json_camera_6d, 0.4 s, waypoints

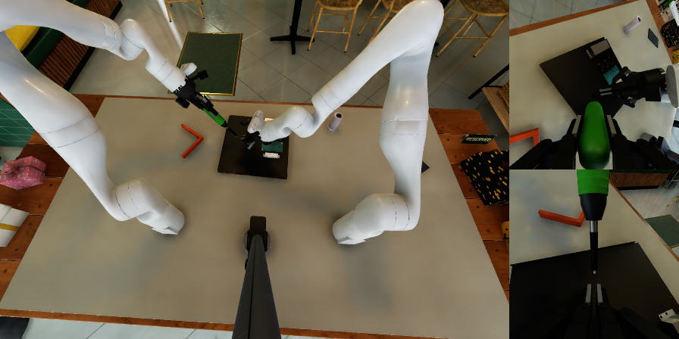R -36 -134 874, -56 3 83, 39 -87 30, 5. L -168 -224 786, 58 45 68, 62 30 -73, 32. Camera 805, 0 -45 -89
{"right": {"position": [-0.036, -0.134, 0.874], "rotation": [-0.729, -0.491, -0.476, 0.391, -0.870, 0.299], "gripper": 0.005}, "left": {"position": [-0.168, -0.224, 0.786], "rotation": [0.530, -0.842, 0.100, 0.615, 0.301, -0.728], "gripper": 0.032}}

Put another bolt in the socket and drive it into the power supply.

{"right": {"position": [-0.017, -0.144, 0.857], "rotation": [-0.755, -0.436, -0.490, 0.215, -0.871, 0.442], "gripper": 0.010}, "left": {"position": [-0.169, -0.225, 0.785], "rotation": [0.531, -0.842, 0.100, 0.614, 0.300, -0.730], "gripper": 0.022}}
